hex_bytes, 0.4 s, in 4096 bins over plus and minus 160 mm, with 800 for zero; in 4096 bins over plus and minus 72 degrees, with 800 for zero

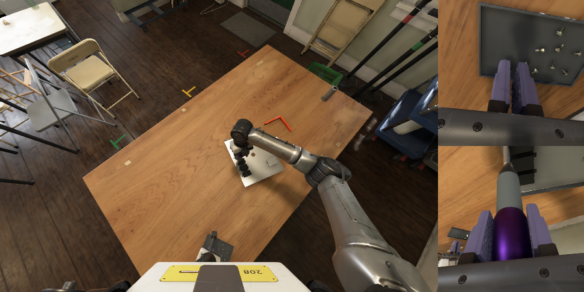R 109 685 222, 11 96 -25, 93 0 38, 36. L -44 833 -222, 2 100 5, 91 0 -41, 7. Base. Head 0 69. Camera 883, 0 93 36, 100 0 0

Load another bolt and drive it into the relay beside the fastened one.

7EF8167CD800800800FC2800800800800800800E8C800800800800800
